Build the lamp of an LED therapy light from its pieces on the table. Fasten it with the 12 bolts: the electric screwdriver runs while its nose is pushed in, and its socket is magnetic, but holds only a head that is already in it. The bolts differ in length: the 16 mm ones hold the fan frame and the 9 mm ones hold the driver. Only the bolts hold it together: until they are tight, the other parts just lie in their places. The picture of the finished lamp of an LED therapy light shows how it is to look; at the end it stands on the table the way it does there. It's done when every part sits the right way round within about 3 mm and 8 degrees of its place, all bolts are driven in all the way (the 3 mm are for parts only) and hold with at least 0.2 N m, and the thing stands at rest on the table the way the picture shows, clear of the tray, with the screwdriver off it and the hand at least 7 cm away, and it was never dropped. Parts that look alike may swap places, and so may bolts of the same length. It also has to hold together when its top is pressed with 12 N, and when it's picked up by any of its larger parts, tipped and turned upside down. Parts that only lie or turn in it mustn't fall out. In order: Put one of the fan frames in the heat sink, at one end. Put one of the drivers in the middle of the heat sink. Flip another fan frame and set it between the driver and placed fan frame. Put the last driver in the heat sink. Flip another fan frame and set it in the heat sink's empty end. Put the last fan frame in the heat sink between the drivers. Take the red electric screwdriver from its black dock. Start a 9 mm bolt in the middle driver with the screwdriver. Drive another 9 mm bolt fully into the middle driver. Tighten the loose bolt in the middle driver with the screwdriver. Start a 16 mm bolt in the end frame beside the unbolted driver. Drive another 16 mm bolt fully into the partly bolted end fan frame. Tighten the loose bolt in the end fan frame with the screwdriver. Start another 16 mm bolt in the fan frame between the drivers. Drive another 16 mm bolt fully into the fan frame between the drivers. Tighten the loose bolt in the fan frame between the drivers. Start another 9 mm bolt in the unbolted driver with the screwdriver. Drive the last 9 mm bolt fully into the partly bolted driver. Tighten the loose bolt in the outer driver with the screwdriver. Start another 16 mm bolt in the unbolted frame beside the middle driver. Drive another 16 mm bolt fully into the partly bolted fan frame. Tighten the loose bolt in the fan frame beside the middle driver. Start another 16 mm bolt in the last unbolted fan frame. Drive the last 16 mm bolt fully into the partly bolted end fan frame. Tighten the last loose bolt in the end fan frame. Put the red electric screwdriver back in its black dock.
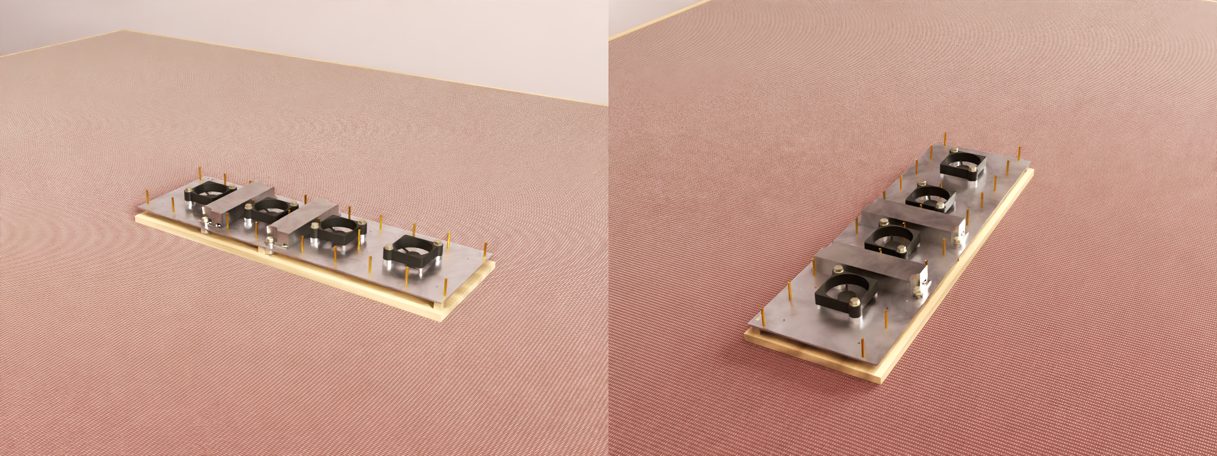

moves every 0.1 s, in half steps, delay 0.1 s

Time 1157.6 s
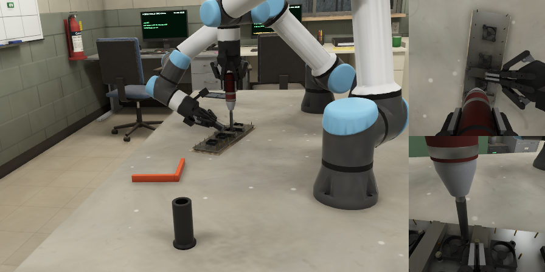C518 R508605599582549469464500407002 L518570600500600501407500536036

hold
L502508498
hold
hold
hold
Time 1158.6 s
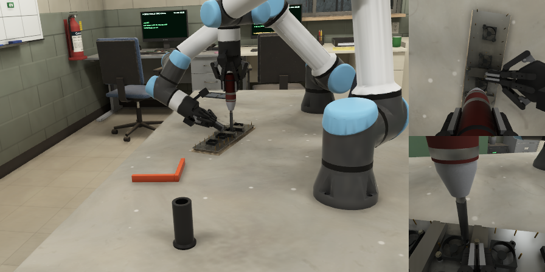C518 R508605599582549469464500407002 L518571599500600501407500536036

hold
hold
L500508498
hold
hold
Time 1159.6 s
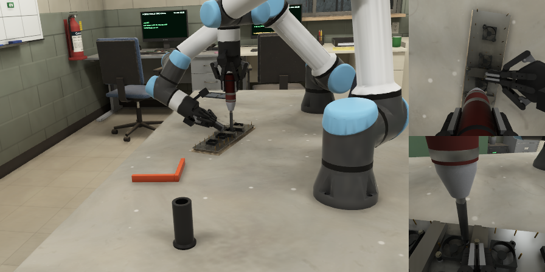C518 R508605599582549469464500407002 L518571599500600501407500536036

hold
hold
hold
hold
hold
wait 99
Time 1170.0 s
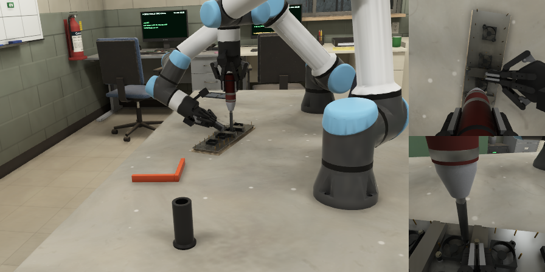C518 R508605599582549469464500407002 L518571599500600501407500536036

hold
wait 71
L502506500
L502500500
L500486500
L500474500
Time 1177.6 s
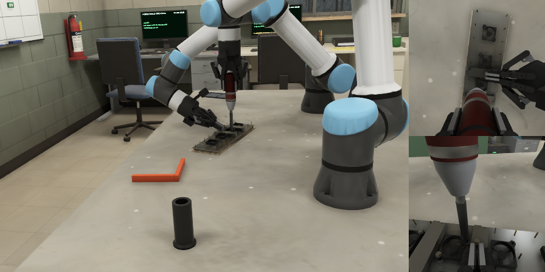C518 R508605599582549469464500407002 L518569600500600501407500536036

L500466498
L500464498
L498470500
L500480500
L500488500
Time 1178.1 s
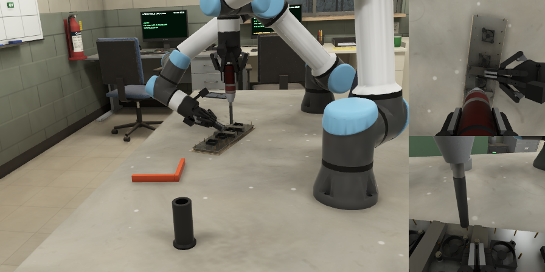C518 R508605599582549469464500407002 L518563599500600500407500536036

R500504502 L500492500
R500500502
R498492502
R498476504
R498466504
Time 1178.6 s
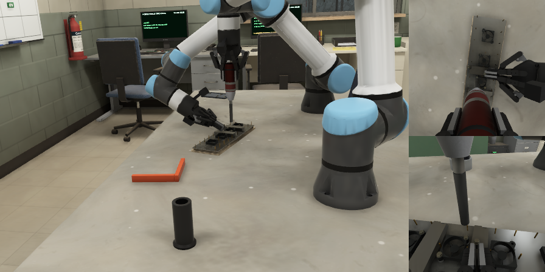C518 R508604599581549469464500407002 L518562599500600500407500536036

R498470504500502500500
R498478504498508498500
R492484508496516498500
R486490510494520496500 L500496500
R482488515492526494500 L498494502
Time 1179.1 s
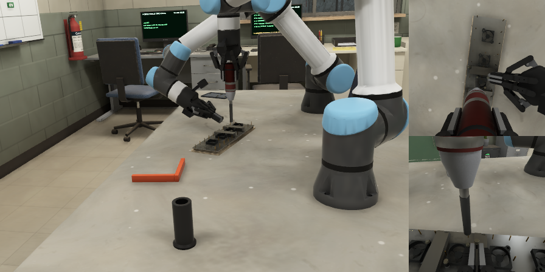C518 R506597601578547460455499411002 L518561599500600501407500536036

R481486519490528492500 L492490506
R479484521490530490500 L482480509
R481486521488530488500 L472468513
R481486521488528486500 L461456521
R483486523488526484500 L451450525
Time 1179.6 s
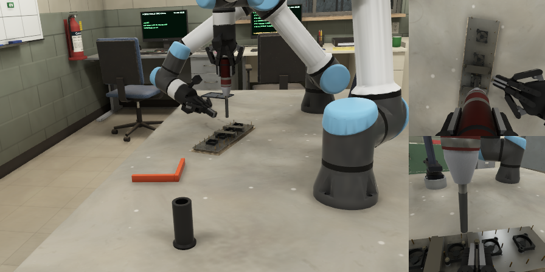C518 R501594606569537438434496425002 L513556602500600501407500536036

R483486523486524484500 L449446526
R483488523486522484500 L451446523
R485490518488520484500 L455452521
R488490512490516486500 L462462517
R492494510492510488500 L472472515
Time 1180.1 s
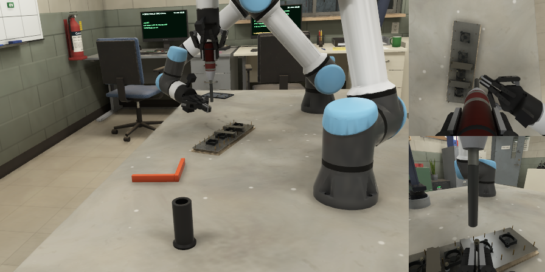C518 R497590611558519421420499440002 L500543608500600500407500536036

R496498506494506492500 L484482510
R496500504 L490488506
R498498502498502498500
L498498500
hold
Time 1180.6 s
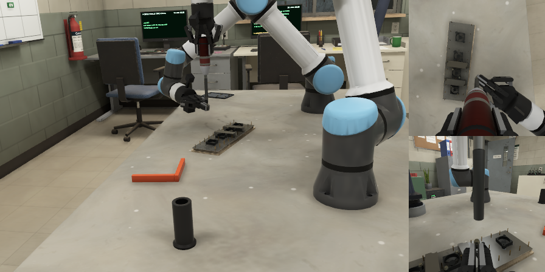C518 R496590613555513418417500444002 L497540610500600500407500536036

hold
hold
hold
hold
L500496500500500498500
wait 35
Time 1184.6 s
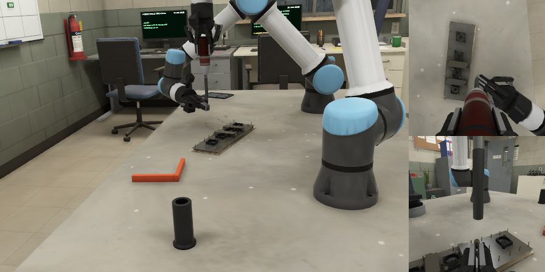C518 R496590613555513418417500444002 L497540610501600500407501536036

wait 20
L500504502
L502514502
L504522502
L504520502
L502516500
L500510500
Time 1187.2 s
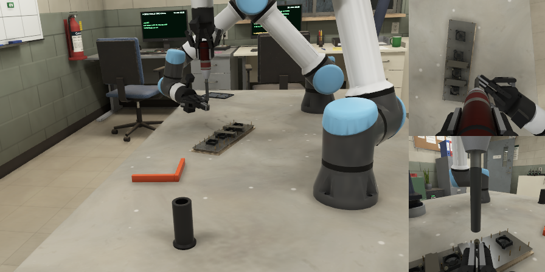C518 R496590613555513418417500444002 L498545610501600500407501536036

L500506500
hold
L502500500
L500502500
L500504500
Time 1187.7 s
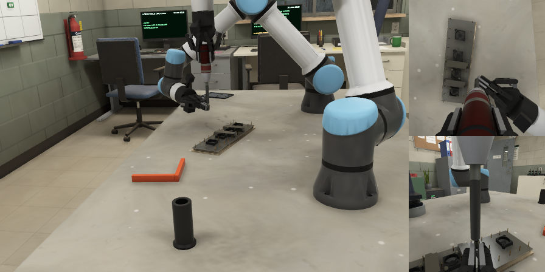C518 R496590613555513418417500444002 L498546610501600500407501536036

L500506500
L500508500
L500510500
L500510500
L500510500
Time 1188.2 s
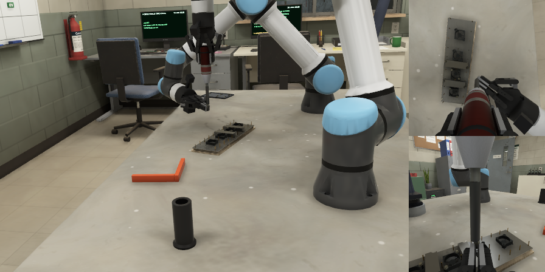C518 R496590613555514418417500444002 L498548610501600500407501536036

hold
hold
L502504500
L502500500
L502498500
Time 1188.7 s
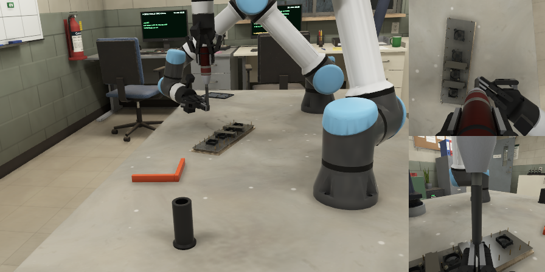C518 R496590613555514418417500444002 L498548610500600500407500536036

L500496500
hold
hold
hold
hold
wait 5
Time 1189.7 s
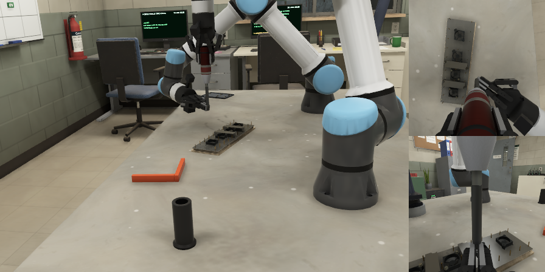C518 R496590613555513418417500444002 L498547610500600500407500536036

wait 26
R500498500500500500506
R500500498
hold
hold
hold
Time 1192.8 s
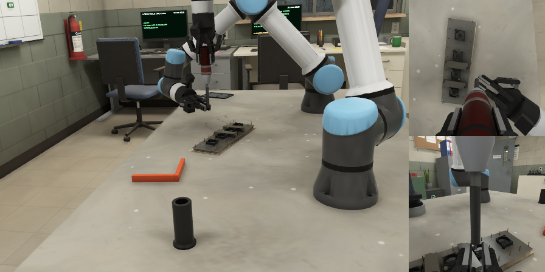C518 R496590612556514418417500444012 L498548610501600500407501536036

hold
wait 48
R498500502 L500496500
R494500506 L500494500
R488498514 L500490500
R485496524 L502484500
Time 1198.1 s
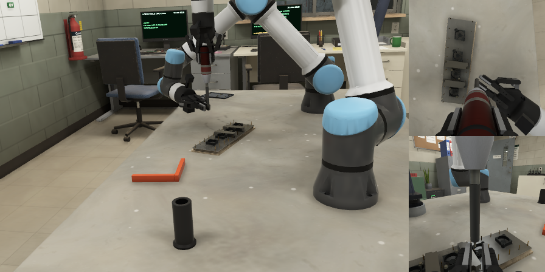C518 R494590614555513418417500444012 L498547610501600500407501536036

R485494532500500502500 L510490500
R489494536500498506500 L522502497
R495494548500498514500 L544520495
R500492564503496524500 L566534492
R504490582503494534500 L582546490
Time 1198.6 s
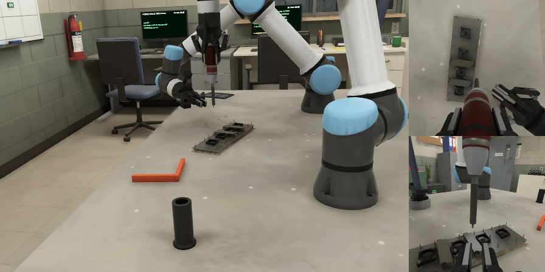C518 R492588626555520419418492443012 L507550609501600500407501536036

R507492596503492540500 L588552489
R509494604503490544500 L584546490
R507494606505486544500 L574534490
R507496606507484544500 L552526492500500500500
R509500606507484544500 L530524495
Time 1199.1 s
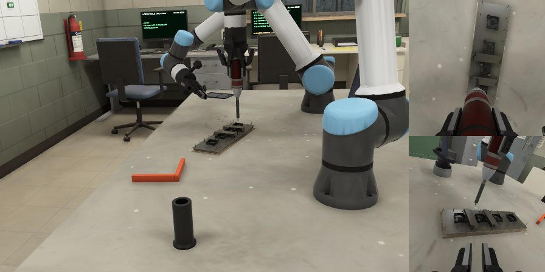C518 R494586654550543425433464435012 L527562607500600501407500536036

R511502604507482542500 L514524498
R509502600507480540500 L504524500
R509504600509478540500 L502522500
R509506602509478540500 L500516500
R507508604509476540500 L500510500
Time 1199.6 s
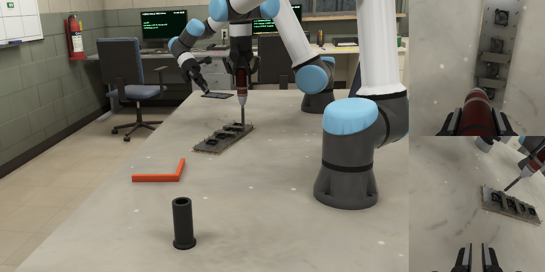C518 R496587682541564436463447424012 L529568606501600500407500536036

R507508606511474538500
R507510606511474536500 L500500500
R505512604513472536500
R505512604513470534500
R503508602515470534500
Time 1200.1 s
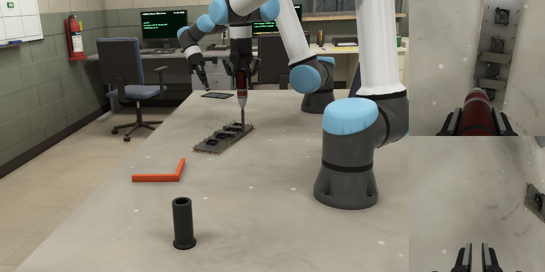C518 R498590711530582451502448415012 L529569606501600500407500536036

R503510604515470532500
R503510604515470530500
R505514608517468530500
R505514604519466529500
R503518606519466527500
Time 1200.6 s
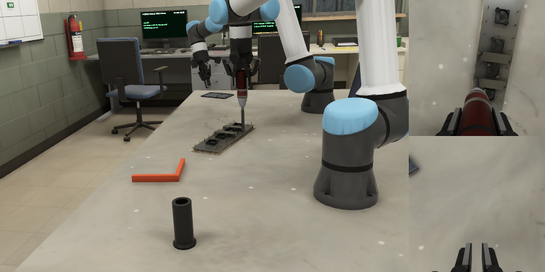C518 R499593739517594470540465415012 L529569606501600500407500536036

R501520608521466525500
R503524612523466523500
R503526608523466523500
R505526604523466521500
R507522602523466519500
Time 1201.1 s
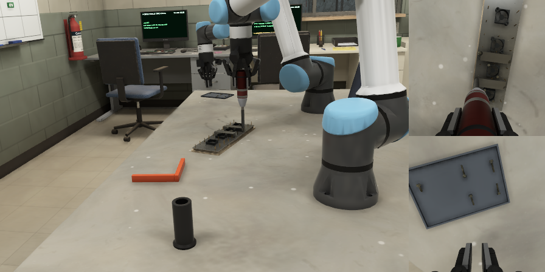C518 R500599766503599488567489427012 L529569606501600500407500536036

R507520590522470515500
R506522576520474513500
R504520558516480510500
R501514544512486508500
R499506526508490506500
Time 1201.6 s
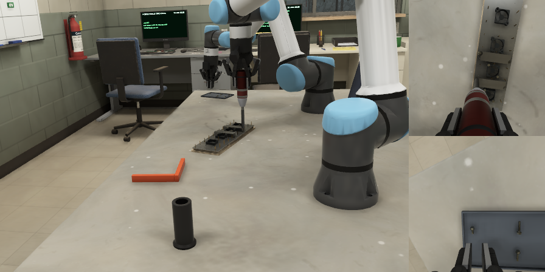C518 R501604788492600505584509446012 L529569606501600500407500536036

R500506512
R500502504
hold
hold
hold
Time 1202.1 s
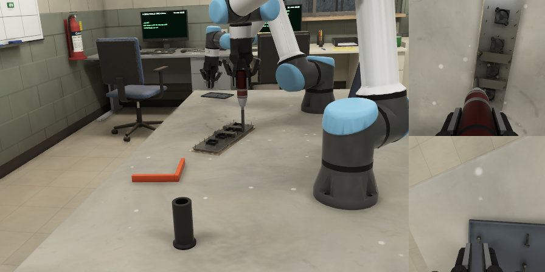C518 R502605790490599506584511448012 L529569606501600500407500536036

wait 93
R498502500
R498506498
R498512496 L502500498
R498520496
R500526498
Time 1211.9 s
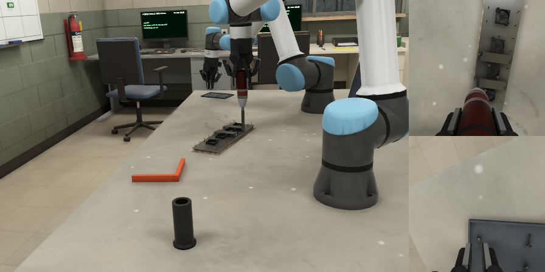C518 R501607789490599506584511448012 L529570606501600500407500536036

R500526500 L500498500
R500520500 L500500500
R500512500 L498502500
R500504500 L498502500
R500504500
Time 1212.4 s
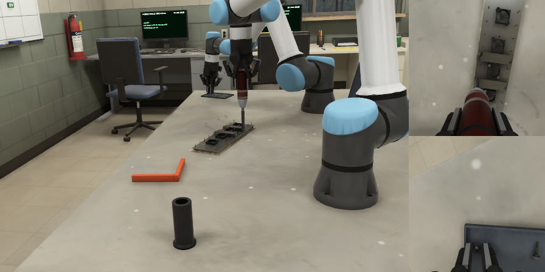C518 R501612789490599506584511448012 L529570606501600500407500536036

L500502500
hold
hold
R500504500
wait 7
R500502500500500500496
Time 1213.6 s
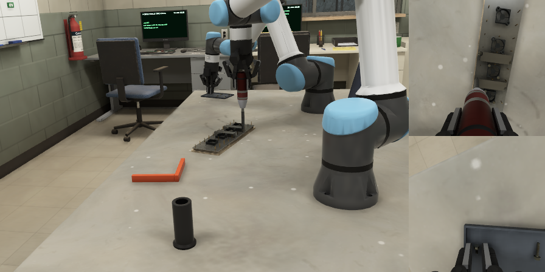C518 R501612789490599506584512448012 L529571606501600501407500536036

hold
L500500502
R500504500 L500504502
L502508500
L502506498
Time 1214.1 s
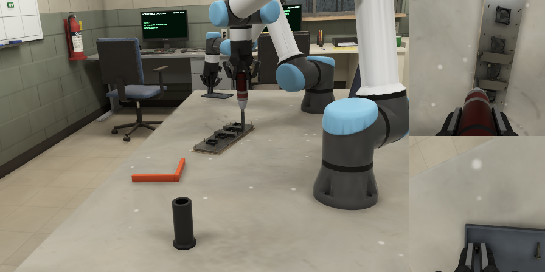C518 R501612789490599506584512448006 L529572606500600500407500536036

hold
R500500500 L500504500
hold
R502498498500502500500
R506498496
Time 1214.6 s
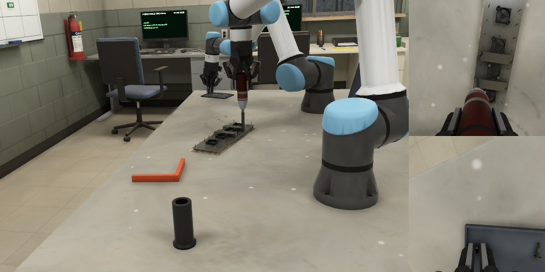C518 R501612789490599506584512448006 L529572606500600500407500536036

R506498496
R504500496
R504502498500502500500
R502504498
R500504500
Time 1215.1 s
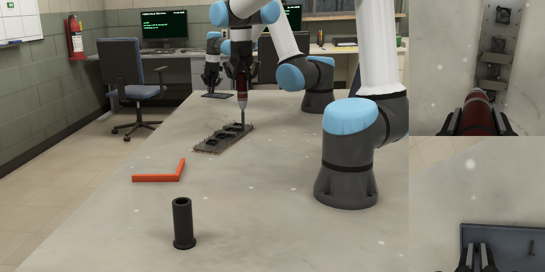C518 R502611788490599507584512446006 L529572606500600500407500536036

hold
R500504500
hold
hold
R500504500500500500505
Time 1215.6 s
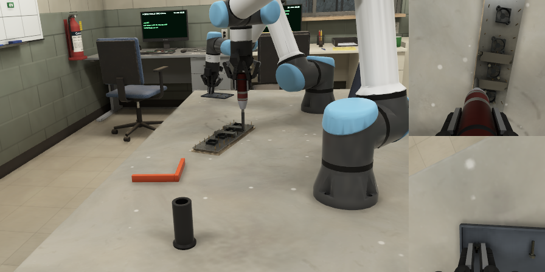C518 R502612788490599507584512446006 L529572606500600500407500536036

hold
R500502500
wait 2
R500498500
R500496500
R500490500
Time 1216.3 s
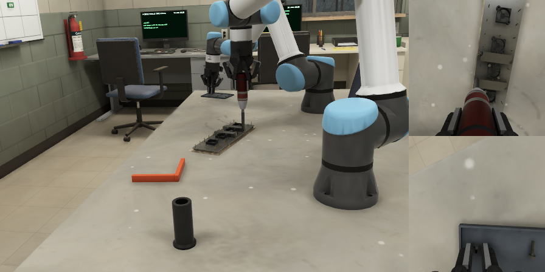C518 R502612788490599507584512446012 L529572606500600500407500536036

R500484500500500500503
R498480498498500498503
R498484496494500494503
R496486496494500492503
R494486494492500490503
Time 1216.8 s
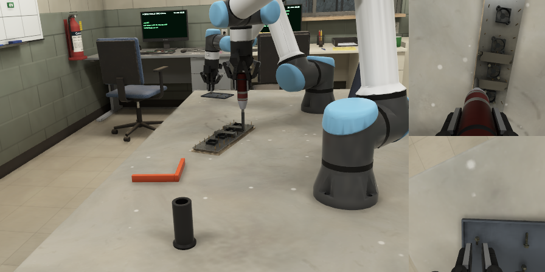C518 R502608788493600504584508446014 L529572606500600500407500536036

R494488494492500490495
R496490496494500492500
R498494496496498494500
hold
hold
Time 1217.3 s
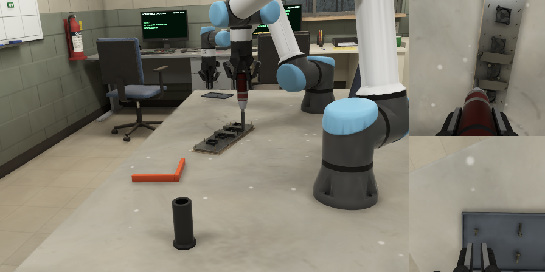C518 R501605786500600499584500446009 L529572606500600500407500536036

hold
hold
hold
R498500500
hold
R500500500
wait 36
R500502500500502500500
R500506500500504500500
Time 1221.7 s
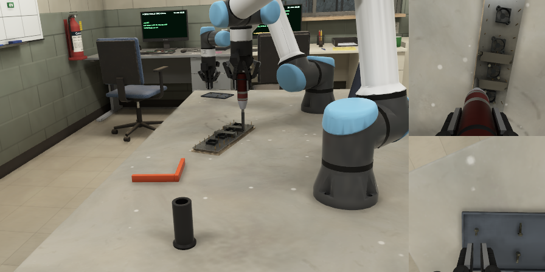C518 R501605786500600499584500446009 L529572606500600500407500536036

R500512502500506500500
R498516502500510500500
R498518502500508500500
R500518500500506500500
R500516500
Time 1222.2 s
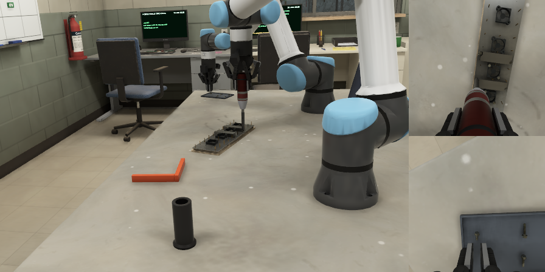C518 R500609787500600499581500441009 L529572606500600500407500536036

R500512500
R500510500
R500506500
R500504500
R500504500
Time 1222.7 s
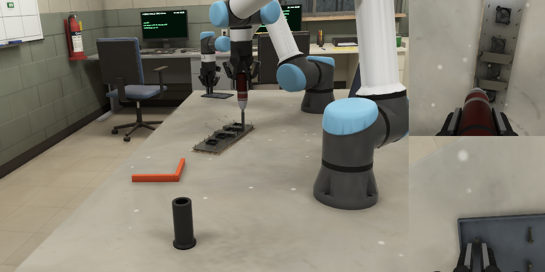C518 R500612787500600499580499440009 L529572606500600500407500536036

hold
R500502500
R500502500
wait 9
R500502500500500500497
hold
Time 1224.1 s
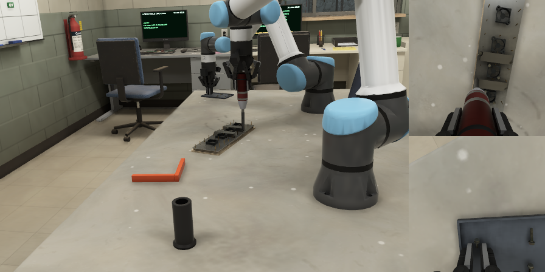C518 R500612787500600499580500440002 L529572606500600500407500536036

hold
hold
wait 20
R500500500
R500496500 L500508498
R500486500 L500510498
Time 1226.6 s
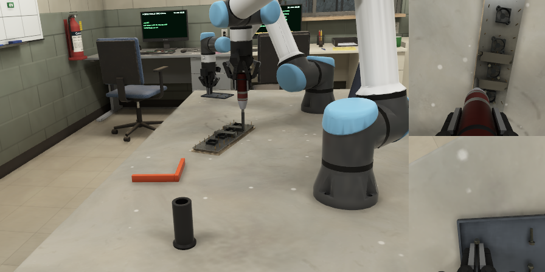C518 R500612787500600499580499440002 L529572606500600500407500536036

R500470500
R500458498 L500508498
R502458492498502498500
R503464480496506498500
R503474456494512494500 L502506500
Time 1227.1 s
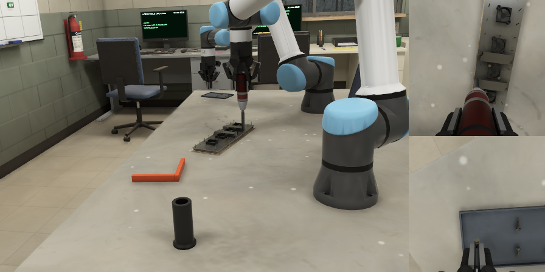C518 R501603786500600498579499439002 L529572606501600501407500536036

R500482430492518492500 L504506502
R499484408490524488500
R501484398488528486500 L500506500
R501482392488530484500
R501482394488530484500 L500504498
